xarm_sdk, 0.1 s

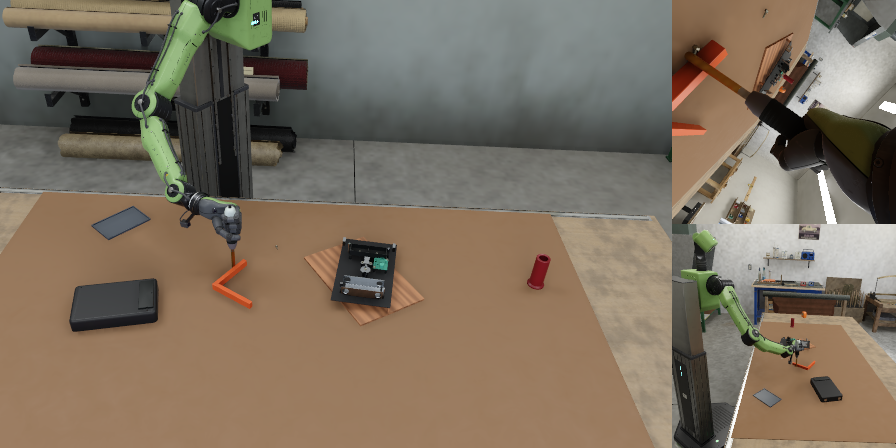R 505 -524 929, 83 -55 -5, 55 83 -4, 0, tips 35 64 102, 20 39 67, 6 38 66, -9 36 60. Base. Camera 1465 -1413 1953, -46 65 -60, 79 61 4
arm.set_servo_cartesian([504.7, -524.0, 928.7, -141.4, 86.4, -174.8])
arm.set_gripper_position(0)
arm.move_thumb(34.6, 64.1, 102.5)
arm.move_index(20.3, 38.5, 66.6)
arm.move_middle(6.0, 37.5, 66.2)
arm.move_ring(-9.4, 35.5, 59.6)
base.move(0.0, 0.0, 0.0)

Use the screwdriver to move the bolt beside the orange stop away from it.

arm.set_servo_cartesian([505.4, -523.6, 927.4, -144.9, 86.3, -178.4])
arm.move_thumb(34.1, 64.7, 102.4)
arm.move_index(20.7, 44.5, 58.1)
arm.move_middle(6.1, 48.3, 60.9)
arm.move_ring(-10.5, 42.6, 52.7)
